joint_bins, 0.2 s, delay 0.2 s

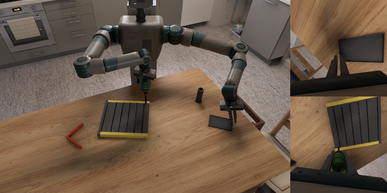R joints 95 11 -85 118 -83 93 -52, 425 41 163, -1 0 -100, -34 -94 0, 37. L joints 74 73 -85 99 -116 85 13, 556 611 22, 9 33 -94, -25 -91 -34, 9. Torso joints 606. Base. Camera 1431 92 1114, -70 -4 -71, -4 100 -2

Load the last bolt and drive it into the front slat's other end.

128 128 128 128 128 128 128 53 128 128 128 129 128 128 129 19 128 128 128 128
